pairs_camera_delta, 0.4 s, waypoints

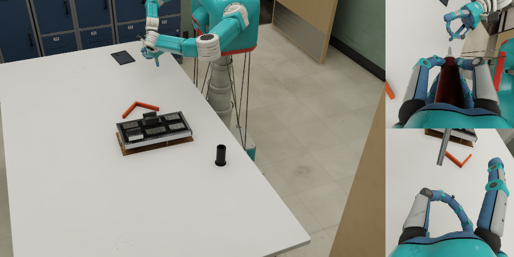R -224 -367 2277, -2 94 -33, -92 12 38, 0, tips 0 -5 111, 84 0 118, 0 5 111, -84 0 117. L -182 -364 2110, -4 9 99, -19 -98 8, 26, tips 0 21 122, 20 0 122, 0 -19 122, -19 0 122. Base. Camera 1233, 1 -79 -61

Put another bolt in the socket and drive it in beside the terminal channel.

R: position x=+20 y=+13 z=-19 rotation rx=-4.5 ry=-14.9 rz=+5.8 grip=+1 thumb thumb_x=+0 thumb_y=+1 thumb_z=+0 index index_x=+0 index_y=+0 index_z=+0 middle middle_x=+0 middle_y=-6 middle_z=-5 ring ring_x=+1 ring_y=+0 ring_z=+0 | L: position x=+0 y=-1 z=-1 grip=-15 thumb thumb_x=+0 thumb_y=-28 thumb_z=-17 index index_x=-38 index_y=-4 index_z=-31 middle middle_x=+0 middle_y=+39 middle_z=-33 ring ring_x=+38 ring_y=-4 ring_z=-31 | base forward=+0 left=+0 turn_left=+0.0
